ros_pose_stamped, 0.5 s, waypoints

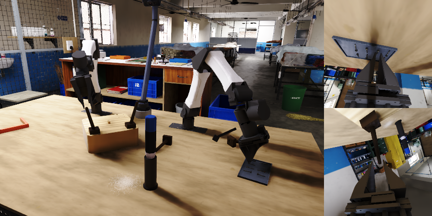R 455 -12 951, 67 61 -42, -59 78 18, 27. L 311 616 785, 5 46 -88, -99 12 0, 11. Camera 1135 604 1220, -88 -37 -30, -39 92 2
right_pose: {position: {x: 0.4546, y: -0.0124, z: 0.9508}, orientation: {x: -0.220, y: 0.814, z: 0.243, w: 0.480}}
right_gripper: {position: 0.0266}
left_pose: {position: {x: 0.3115, y: 0.6162, z: 0.7848}, orientation: {x: -0.645, y: 0.725, z: 0.161, w: 0.178}}
left_gripper: {position: 0.0110}

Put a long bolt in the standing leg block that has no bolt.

left_pose: {position: {x: 0.3112, y: 0.6170, z: 0.7769}, orientation: {x: -0.648, y: 0.722, z: 0.163, w: 0.179}}
